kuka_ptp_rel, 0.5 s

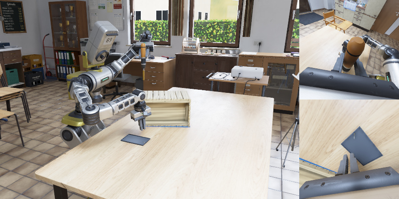R joints 66 49 -67 112 -99 90 99, 417 -165 76, 3 18 -98, -64 -75 -16, 8. L joints 139 49 -98 106 -30 52 -23, 364 30 464, 15 -85 -51, -98 -17 0, 30. Torso joints 320. Base. Camera 846 -1460 662, -27 92 -29, 96 28 0

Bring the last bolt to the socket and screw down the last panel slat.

R: PTP_REL {A1 0.41, A2 -3.13, A3 -3.41, A4 -3.62, A5 -4.33, A6 5.83, A7 13.74}
R: GRIP(8.9)
L: GRIP(0.4)
